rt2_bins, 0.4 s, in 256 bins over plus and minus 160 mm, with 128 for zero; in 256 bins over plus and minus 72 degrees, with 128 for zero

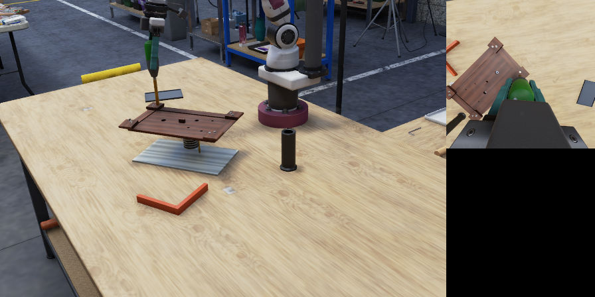R 411 -103 258, 20 -5 -98, -24 -97 0, 37. Camera 957 1205 667, -45 -77 -45, -84 53 -6

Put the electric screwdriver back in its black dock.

0 128 128 128 128 128 128 168
